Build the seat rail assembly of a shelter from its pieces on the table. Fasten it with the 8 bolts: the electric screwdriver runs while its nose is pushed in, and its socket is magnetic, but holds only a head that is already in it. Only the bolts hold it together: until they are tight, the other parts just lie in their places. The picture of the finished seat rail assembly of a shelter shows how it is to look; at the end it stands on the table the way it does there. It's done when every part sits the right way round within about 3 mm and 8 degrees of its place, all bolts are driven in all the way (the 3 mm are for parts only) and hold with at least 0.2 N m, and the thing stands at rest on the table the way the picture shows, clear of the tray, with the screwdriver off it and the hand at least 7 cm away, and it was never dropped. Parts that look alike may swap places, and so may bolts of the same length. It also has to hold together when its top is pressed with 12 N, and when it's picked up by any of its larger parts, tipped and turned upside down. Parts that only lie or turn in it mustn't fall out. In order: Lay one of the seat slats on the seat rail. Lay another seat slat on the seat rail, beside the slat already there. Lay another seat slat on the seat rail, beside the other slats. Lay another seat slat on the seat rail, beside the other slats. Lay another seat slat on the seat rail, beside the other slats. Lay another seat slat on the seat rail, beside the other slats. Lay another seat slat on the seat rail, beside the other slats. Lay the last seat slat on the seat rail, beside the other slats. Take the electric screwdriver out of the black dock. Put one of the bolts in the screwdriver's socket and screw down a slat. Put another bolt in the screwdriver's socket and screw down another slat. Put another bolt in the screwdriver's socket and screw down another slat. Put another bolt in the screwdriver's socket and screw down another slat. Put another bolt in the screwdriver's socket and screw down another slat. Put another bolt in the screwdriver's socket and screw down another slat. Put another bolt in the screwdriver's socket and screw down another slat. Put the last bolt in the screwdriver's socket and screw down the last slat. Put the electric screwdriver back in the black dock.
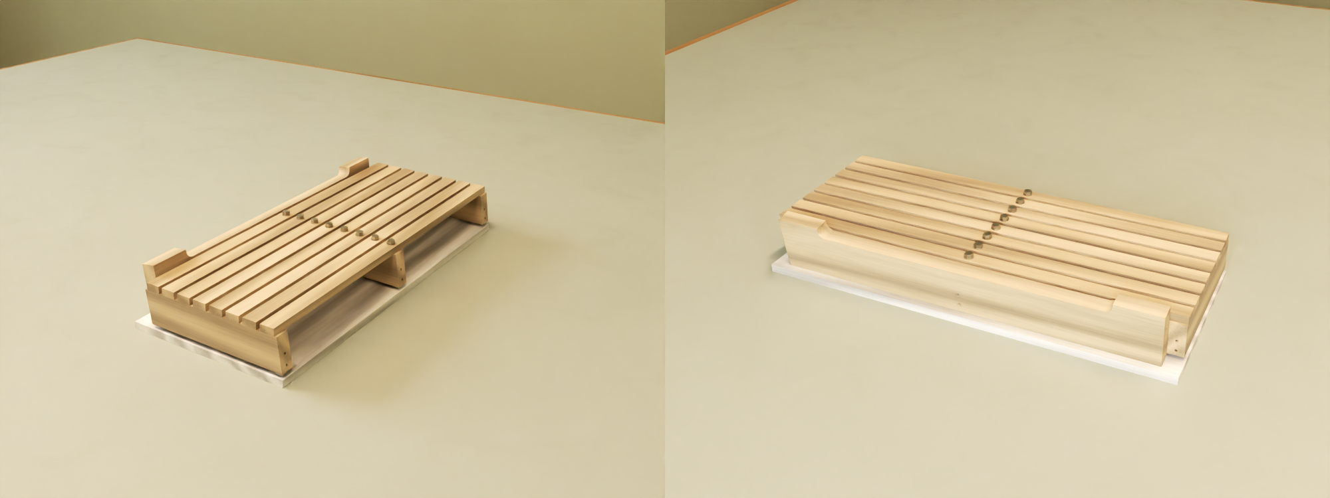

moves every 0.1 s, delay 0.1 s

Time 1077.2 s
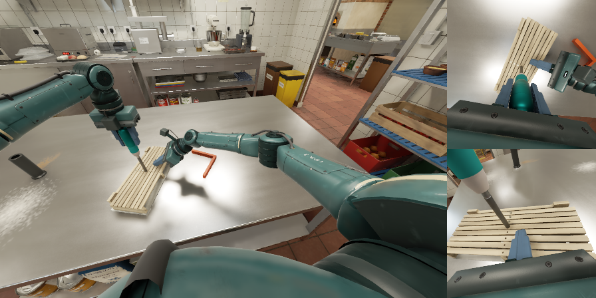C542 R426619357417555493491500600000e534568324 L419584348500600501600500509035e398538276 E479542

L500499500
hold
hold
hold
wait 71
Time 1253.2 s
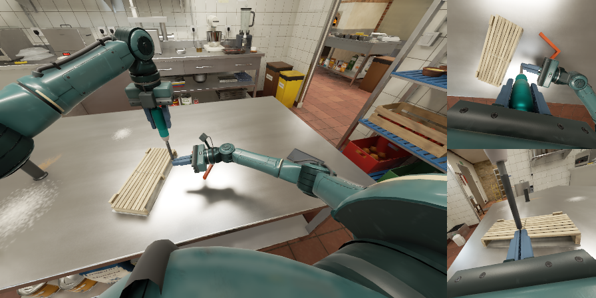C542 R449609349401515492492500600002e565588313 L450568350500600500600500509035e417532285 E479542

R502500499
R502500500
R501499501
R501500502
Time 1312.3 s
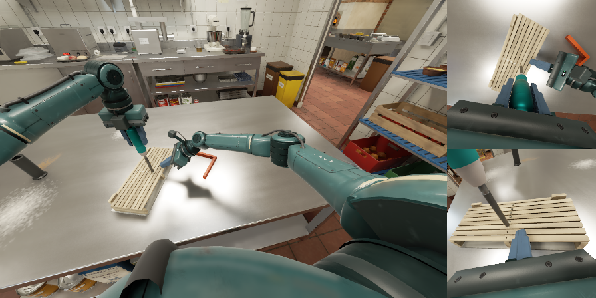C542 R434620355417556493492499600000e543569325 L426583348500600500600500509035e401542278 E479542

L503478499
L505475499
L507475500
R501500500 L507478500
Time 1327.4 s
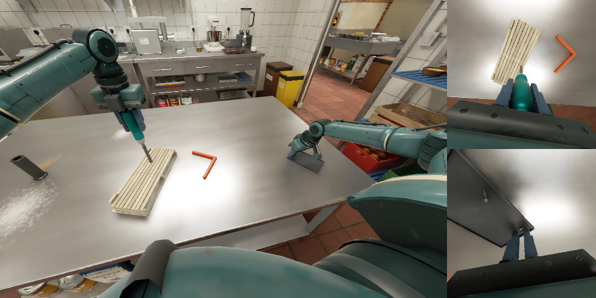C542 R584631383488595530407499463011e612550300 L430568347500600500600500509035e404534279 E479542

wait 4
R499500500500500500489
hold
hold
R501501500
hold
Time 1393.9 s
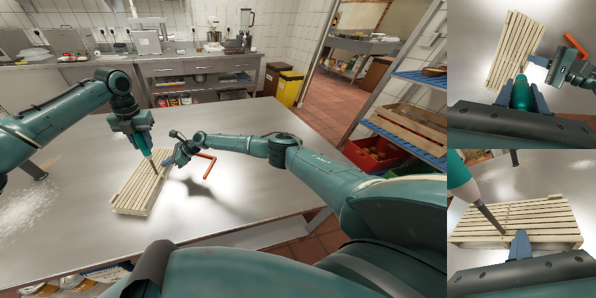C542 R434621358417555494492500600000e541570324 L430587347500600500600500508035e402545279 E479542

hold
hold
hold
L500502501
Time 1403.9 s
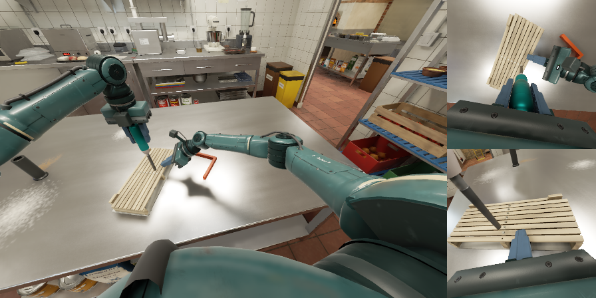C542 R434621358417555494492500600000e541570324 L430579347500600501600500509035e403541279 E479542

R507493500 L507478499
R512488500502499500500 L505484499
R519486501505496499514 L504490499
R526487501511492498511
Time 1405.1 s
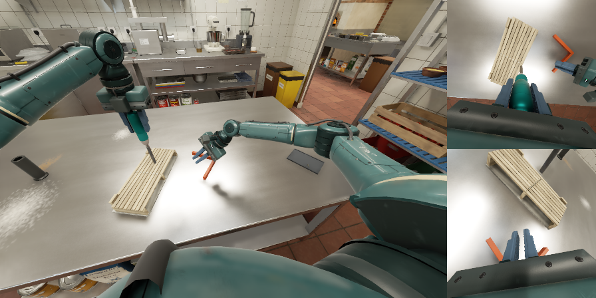C542 R472616359429570493438443554011e574561324 L433569347500600501600500509035e405536280 E479542

R552503502528468494500
R552502502527466494500
R551503501526465493500
R550503502525465493500
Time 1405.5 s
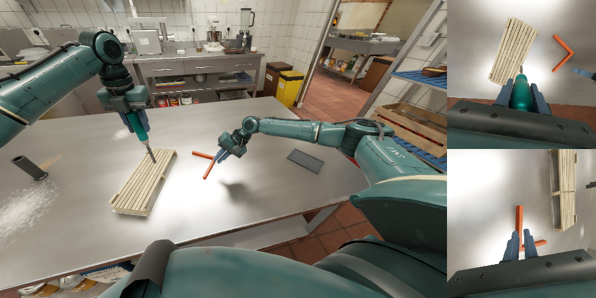C542 R495617360439579494421439494011e587558319 L433569347500600501600500508035e405536280 E479542

R549503502523464493500
R551503502522463493500
R552503502521463493500e521490487
R552503502520462492500 Le500498500
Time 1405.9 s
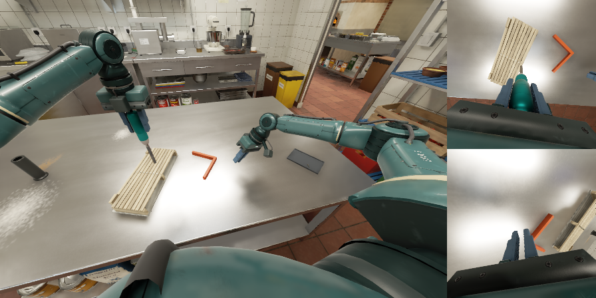C542 R513618360450586494431456443011e597555313 L433569347500600501600500508035e405536280 E479542

R550501503519461492500
R550502504517460492500
R551504504516460492500
R552504503514460493500
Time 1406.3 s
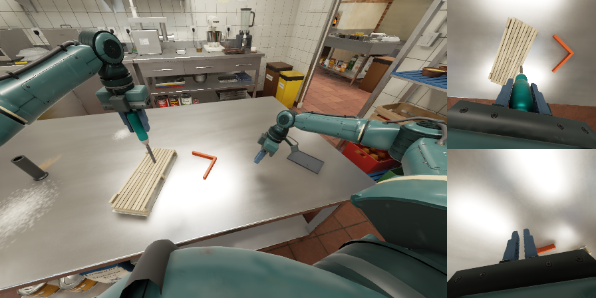C542 R538619361464593496478487403011e605551308 L433569347500600501600500509035e405535280 E479542

R552503502513460492500
R552503502512459492500
R552502502511458492500
R552501501509458492500
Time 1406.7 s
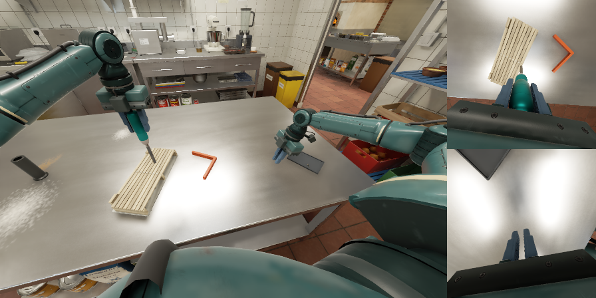C542 R560620362477597497536506407011e611549302 L433569347500600501600500509035e405535280 E479542

R552500501508458492500
R553501502507457491500
R551503502505459491500
R544503502503463493500
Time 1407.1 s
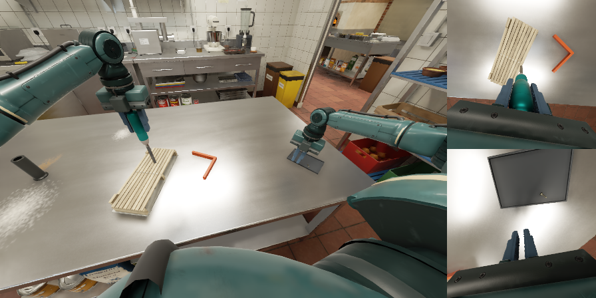C542 R582621363490600499584508446011e615547296 L433569347500600501600500509035e405535280 E479542

R536501501502470494500
R525500500502479495500
R514500500501487497500
R506500500
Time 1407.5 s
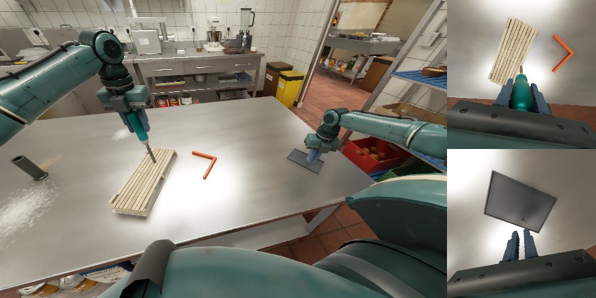C542 R597622363500600500599500488011e617546294 L433569347500600501600500508035e405535280 E479542

hold
hold
hold
hold
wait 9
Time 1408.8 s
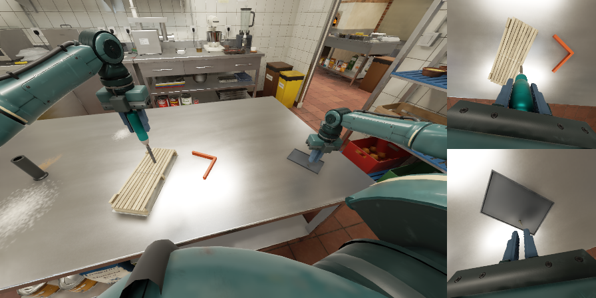C542 R599622363501600500600499493011e617546293 L433569347500600501600500508035e405535280 E479542

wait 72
R500501501500500500504
R500504502
R500508504
R500513507500499500497
R499517508
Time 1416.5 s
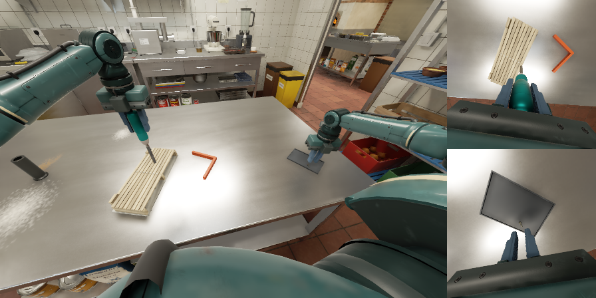C542 R599623364501600500600499492015e616547294 L433569347500600501600500508035e405535280 E479542

R499517506
R500514504e495502506
R500509501
R500504501501500500500
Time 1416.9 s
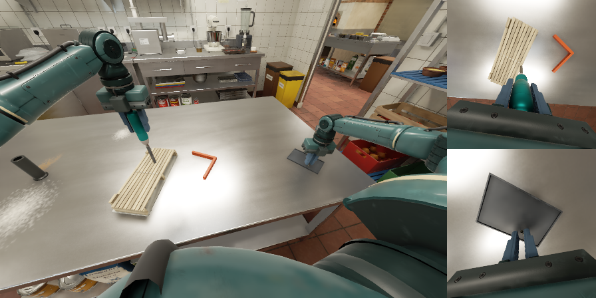C542 R599630367501600500600499493012e613549298 L433569347500600501600500508035e405535280 E479542

R500502500
hold
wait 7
R500501500
R500502500
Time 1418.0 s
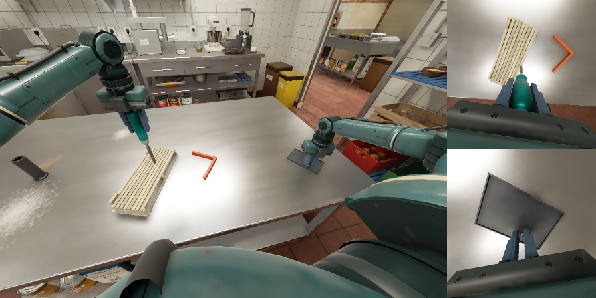C542 R599631367501600501600500493012e613549298 L433569347500600501600500509035e405536280 E479542

R500503500
R500503499
R500502499
R500502499
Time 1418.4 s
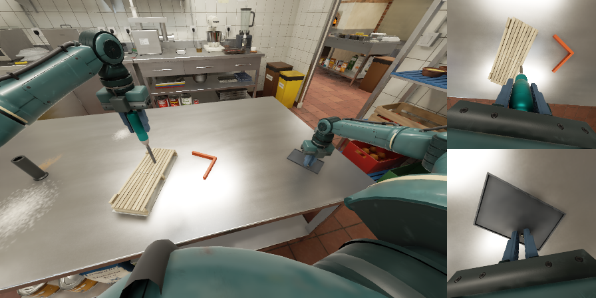C542 R599633367500600501600500493012e613550298 L433569347500600501600500509035e405536280 E479542

R501502500
R500503500
R500500500
hold
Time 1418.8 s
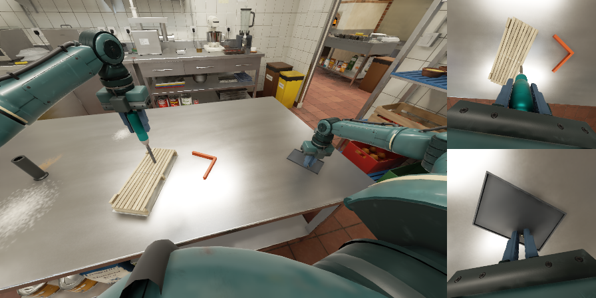C542 R599633367501600501600500493012e613550299 L433569347500600501600500508035e405536280 E479542

hold
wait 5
R501500500500500500488
hold
hold
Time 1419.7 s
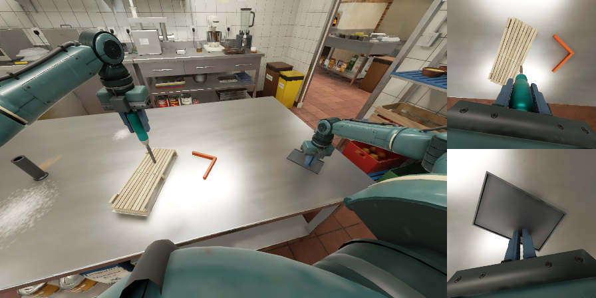C542 R599633367501600501600500493007e613550299 L433569347500600501600500508035e405536280 E479542

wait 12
R500498500500501500500
R500497501500505500500
R501497502500512500500
R502499503500519500500
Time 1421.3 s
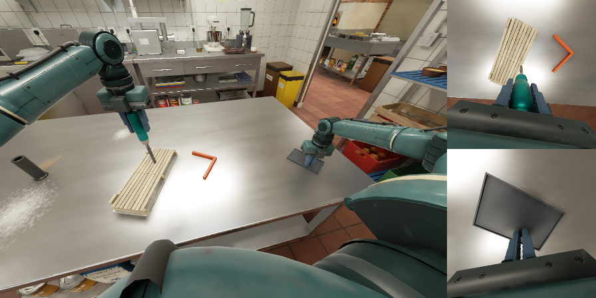C542 R599632367501600501600499490006e613550298 L433569347500600501600500508035e405536280 E479542

R502500504500523500500
R502500505500524500500
R502500504500524500500
R502500504500522500500
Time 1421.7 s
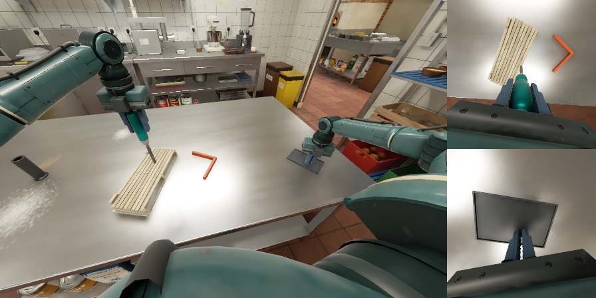C542 R600632369501600500592499460006e612550299 L433569347500600501600500508035e405536280 E479542

R501501503500518500500
R501502502500512500500
R501503501
R500503500
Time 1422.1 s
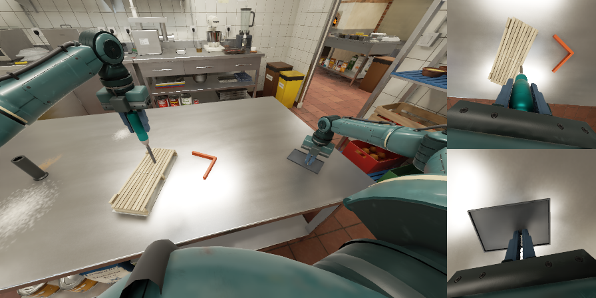C542 R600632370501600500578499437006e611551300 L433569347500600501600500508035e405536280 E479542

R499501500500500500500
R499501500500500500514
R500501500500500500507
hold
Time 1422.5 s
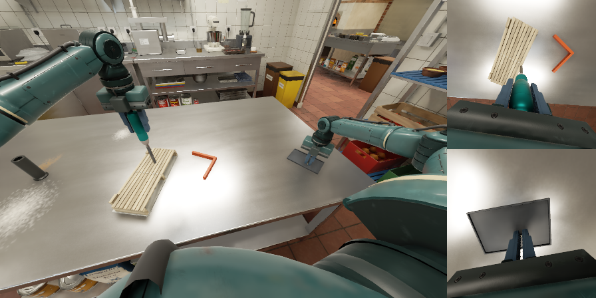C542 R600633370501600500577499436010e611551301 L433569347500600501600500508035e405536280 E479542

hold
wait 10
R500499500
R500497500
R499490499
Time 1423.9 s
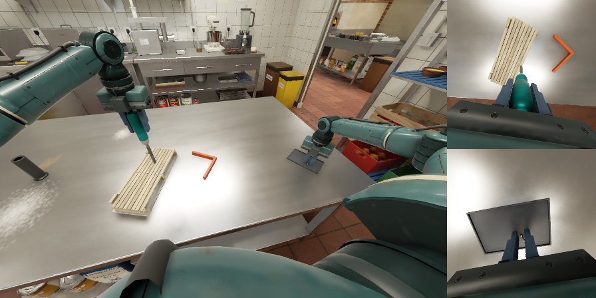C542 R600633370501600500577499436013e611551301 L433569347500600501600500508035e405536280 E479542

R498484497500500500503
R497480496
R496479495500500500495
R496483495
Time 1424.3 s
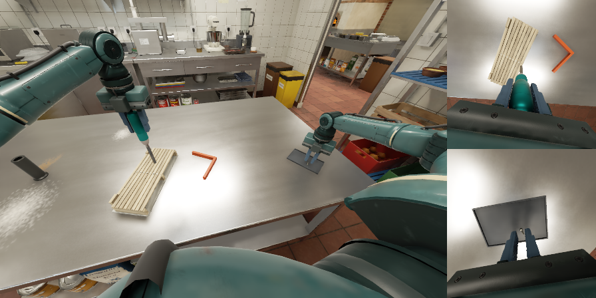C542 R599627369501600500577499436016e613549299 L433569347500600501600500509035e405536280 E479542

R497488496
R498494498
hold
hold
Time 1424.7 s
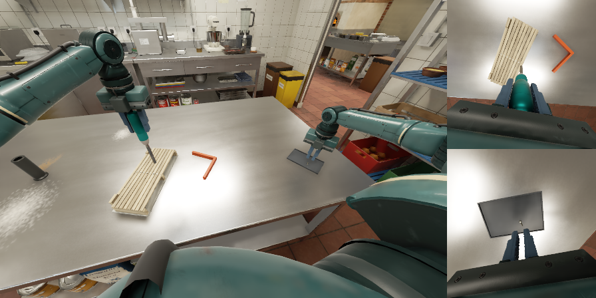C542 R598622368501600500577499436011e615547297 L433569347500600501600500508035e405536280 E479542

R500500500
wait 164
R500501500500499500500
R500504500500496500500
R500509499500491500500
R501515499500486500500
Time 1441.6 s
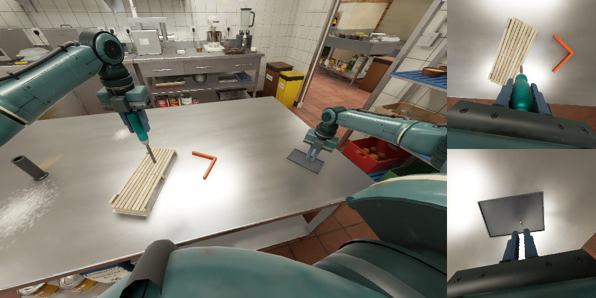C542 R598623368501600500580499440011e614548297 L433569347500600501600500508035e405536280 E479542

R501518499500484500500
R501517499500487500500
R501514499500492500500
R501509499
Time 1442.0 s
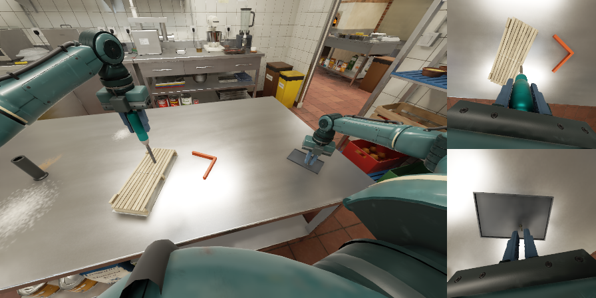C542 R598630367501600500590499457011e613549298 L433569347500600501600500508035e405536280 E479542

hold
R500501499
hold
hold
hold
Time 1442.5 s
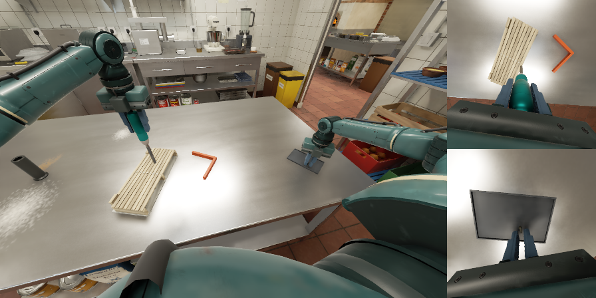C542 R599631367501600500591499458011e613550298 L433569347500600501600500508035e405536280 E479542

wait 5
R500501500
R500502500
R500503500
R500503500
R500503500
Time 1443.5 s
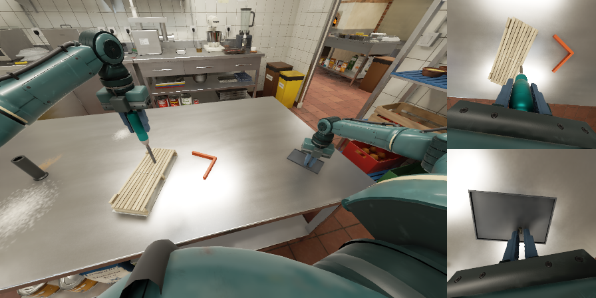C542 R599632367501600500591499458011e613550298 L433569347500600501600500508035e405536280 E479542

R501503500
R501503500
R500500500
hold
hold
